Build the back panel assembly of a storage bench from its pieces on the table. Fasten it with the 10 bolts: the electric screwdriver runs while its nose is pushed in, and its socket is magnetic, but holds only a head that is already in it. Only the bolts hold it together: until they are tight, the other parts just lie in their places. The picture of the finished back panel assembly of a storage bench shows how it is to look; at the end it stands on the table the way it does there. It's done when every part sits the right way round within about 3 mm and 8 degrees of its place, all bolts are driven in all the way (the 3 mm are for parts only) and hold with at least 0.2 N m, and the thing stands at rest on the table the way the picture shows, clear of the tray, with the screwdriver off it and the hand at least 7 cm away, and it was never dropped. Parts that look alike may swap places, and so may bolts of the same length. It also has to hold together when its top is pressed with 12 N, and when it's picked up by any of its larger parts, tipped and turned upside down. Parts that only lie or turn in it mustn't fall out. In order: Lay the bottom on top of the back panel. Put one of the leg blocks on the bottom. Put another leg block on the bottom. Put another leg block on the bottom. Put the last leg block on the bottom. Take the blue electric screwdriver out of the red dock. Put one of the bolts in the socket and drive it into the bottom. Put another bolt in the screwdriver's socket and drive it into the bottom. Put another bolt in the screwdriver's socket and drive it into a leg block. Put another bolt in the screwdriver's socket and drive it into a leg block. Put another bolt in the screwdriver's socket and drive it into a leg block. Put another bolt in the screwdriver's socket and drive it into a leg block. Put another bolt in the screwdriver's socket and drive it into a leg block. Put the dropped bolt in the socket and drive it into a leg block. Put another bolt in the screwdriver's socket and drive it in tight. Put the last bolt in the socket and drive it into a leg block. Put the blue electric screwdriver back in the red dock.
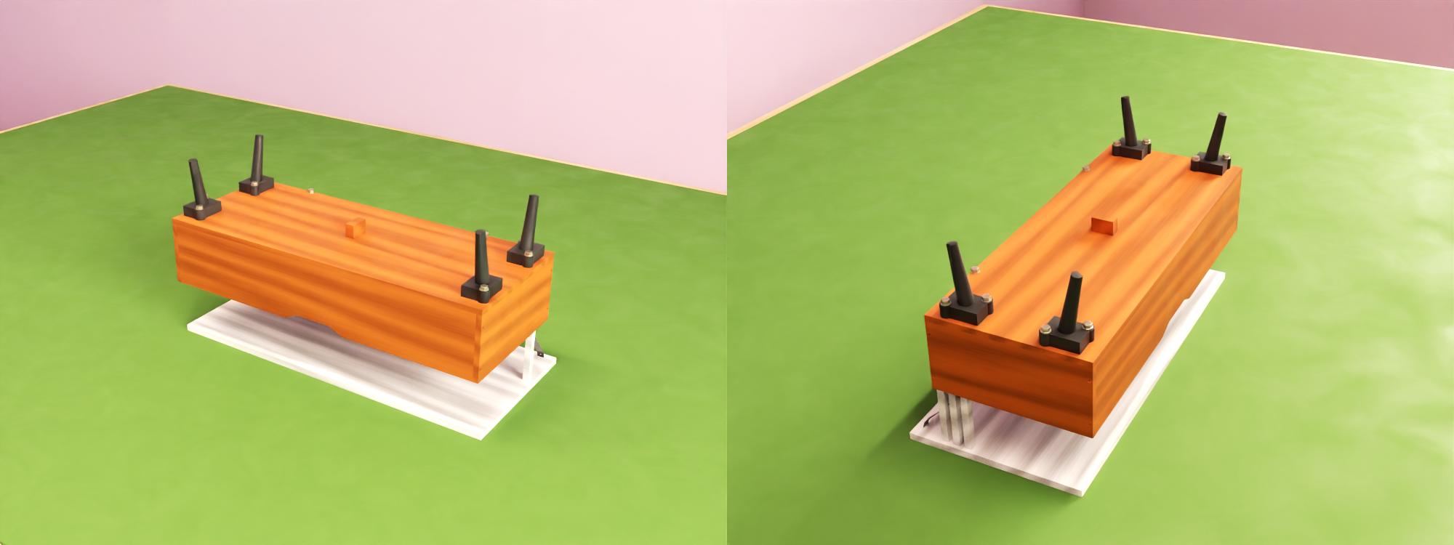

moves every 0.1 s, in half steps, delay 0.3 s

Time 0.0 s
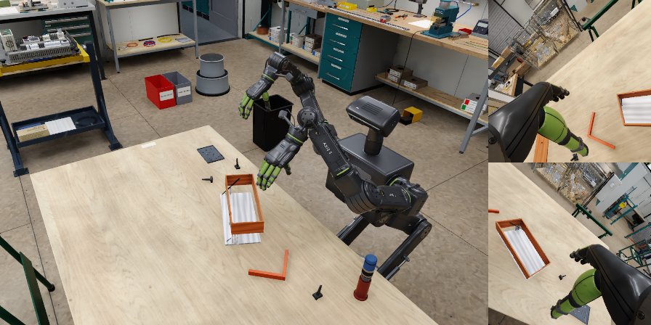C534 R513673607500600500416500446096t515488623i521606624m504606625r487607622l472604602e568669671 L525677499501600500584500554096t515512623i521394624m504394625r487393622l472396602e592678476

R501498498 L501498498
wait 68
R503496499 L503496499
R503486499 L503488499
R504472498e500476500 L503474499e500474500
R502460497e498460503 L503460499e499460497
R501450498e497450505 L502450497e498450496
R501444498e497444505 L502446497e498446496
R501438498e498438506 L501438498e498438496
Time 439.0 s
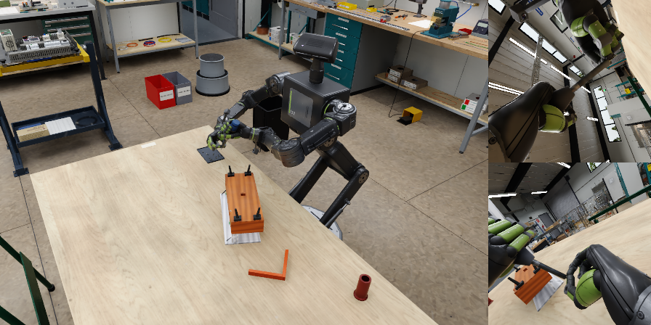C534 R473738638545526414415482450000t516542605i520550607m507544567r490541559l478540554e511727756 L473709622420493440556528422000t516457624i517447623m506458580r490462576l477464574e547695562

R479500534524484516500m500500502r500500502 L522438459500498493500e526448461
R478504530532480522500e453436512 L516440441498496489500
R480506524534476526500m500499502l500500502 L507444428495494484500
R482508520534476529500 L501450417496494482500
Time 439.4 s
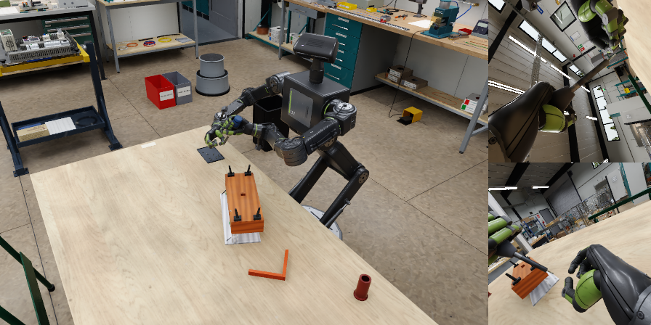C534 R470738644547534419418482445001t518536606i519559608m507544572r490540565l478540557e510724758 L477702619421495439557528423000t516457624i517447623m506458580r490462576l477464574e549691559

R484514519532476530500 L499466414495494480500
R485510521530476531500l501499501 L497470418493492481500e559444466
R485512521530476533500e474478488 L493476420491492482500
R485514518528476534500 L491488419490492480500
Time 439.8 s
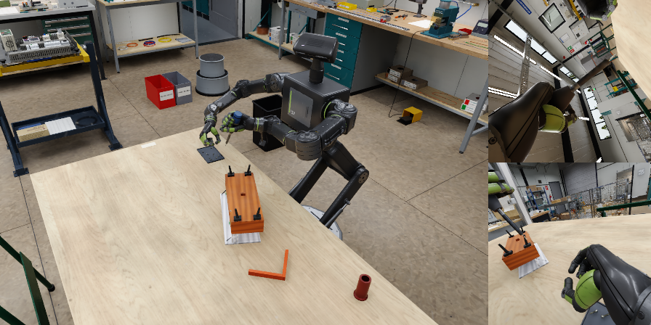C534 R465741650550562440433483428002t518535606i519559608m507543574r490540566l478540559e500712759 L478691602423502436563517424000t515457624i517447623m506458580r490462576l477464574e560677548

R484512517526476536500 L490496415490492480500
R486516516525476537500 L490512415490492480500
R485516514521476539500 L490518417489492481500
R488518514519476540500 L490534429490494483500e517494494
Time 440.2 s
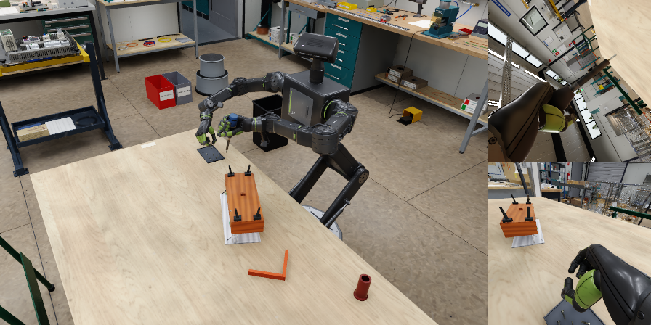C534 R461746655540585465452486413002t518535606i519559608m507543574r490540566l479539560e495708756 L476688584428507431569502428000t515457624i517447623m506458580r490462576l477464574e572667541

R490520515518476541500 L492546444492494486500
R492522514513480537500 L495552465495496491500
R492524510509484530500 L500548484
R495524508507488519500 L504538495e495522499
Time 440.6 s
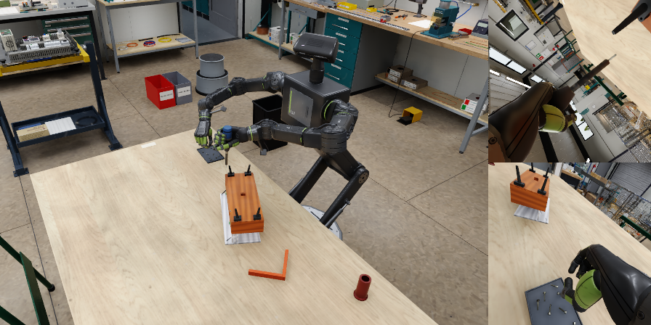C534 R456751660514598487475491404001t518535606i519559608m507543574r490540566l479539560e492706754 L473696565433510426572485433000t515457624i517447623m506458580r490462576l477464574e579665539

R499524505503494510500 L504528500
R499514503 L503514501
hold
R503498498
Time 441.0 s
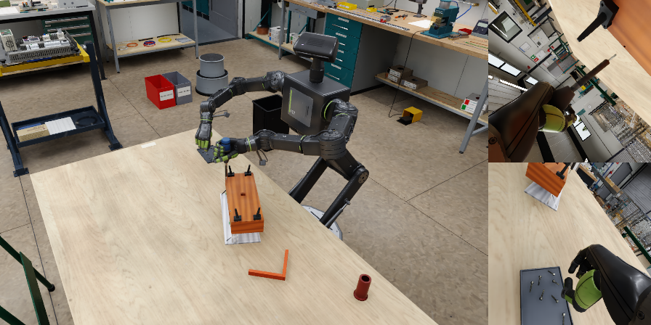C534 R453756662500600493485493401001t518535606i519559608m507543574r490540566l479539560e493706754 L472705563434510426573484433000t515457624i517447623m506458580r490462576l477464574e579669538

hold
R504498500501500502500
R503496501
hold
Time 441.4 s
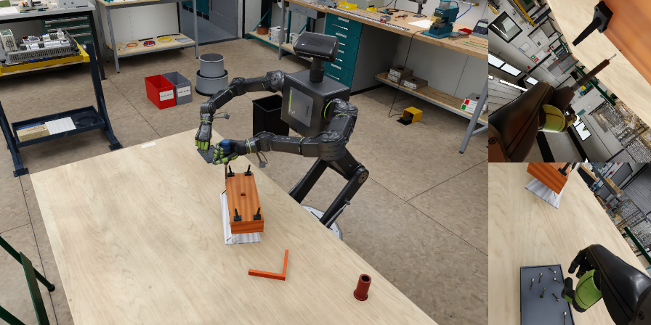C534 R453758662499600493485493401001t518535606i519559608m507543574r490540566l479539560e493707754 L472707563434510426572484433000t515457624i517447623m506458580r490462576l477464574e578671538

hold
hold
hold
hold
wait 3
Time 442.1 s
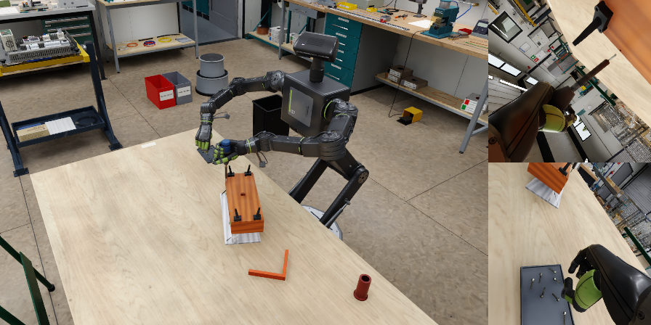C534 R453758662498600493485493401001t518535606i519559608m507543574r490540566l479539560e493707754 L472707563434511426572484433000t515457624i517447623m506458580r490462576l477464574e578671538

hold
hold
hold
hold
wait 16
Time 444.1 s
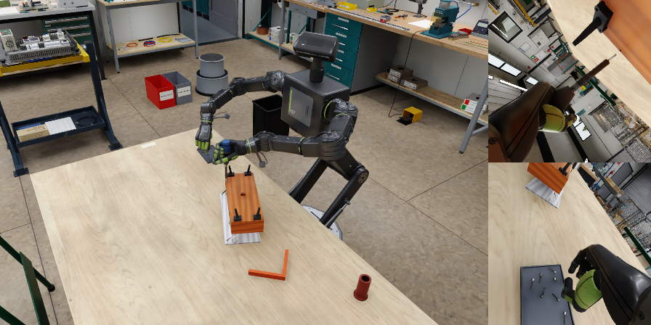C534 R453758662498600493485493401001t518535606i519559608m507543574r490540566l479539560e493707754 L472707563434511426572484433000t515457624i517447623m506458580r490462576l477464574e578671538

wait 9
Lt502487495
L504486500
L504476500
L503490501
L501512502
